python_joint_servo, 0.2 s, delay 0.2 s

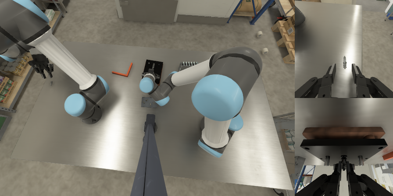R joints 55 27 125 179 129 52, 388 22 70, 72 -7 -70, 10 100 1, 11. L joints -59 26 104 97 121 -38, 303 802 64, -69 -14 -71, -19 98 0, 40. Camera -104 6 838, 36 4 -93, 10 -100 0
right.servo_j([0.968, 0.477, 2.186, 3.132, 2.258, 0.903])
right.gripper.move(0.011)
left.servo_j([-1.023, 0.457, 1.821, 1.685, 2.119, -0.660])
left.gripper.move(0.040)

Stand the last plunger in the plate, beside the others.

right.servo_j([0.968, 0.493, 2.188, 3.151, 2.258, 0.902])
right.gripper.move(0.000)
